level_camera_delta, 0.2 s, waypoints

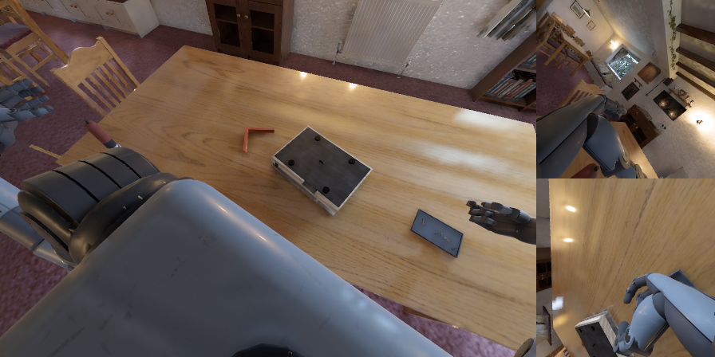R 606 508 184, -82 0 57, 20 94 28, 18, tips 17 23 107, 26 70 109, 6 44 75, -13 40 66. L -579 311 394, 68 8 73, 73 1 -69, 96, tips 16 13 121, 29 -106 123, 6 -107 125, -18 -107 121. Base. Head 35 62. Camera 650, 0 88 47, 100 0 0

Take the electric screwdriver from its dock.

R500500500500502500499t500500500i500500500m500500499r500500500 L480560490501496500500t500500500i500499499m500500500r500500500 B500500500 E500500
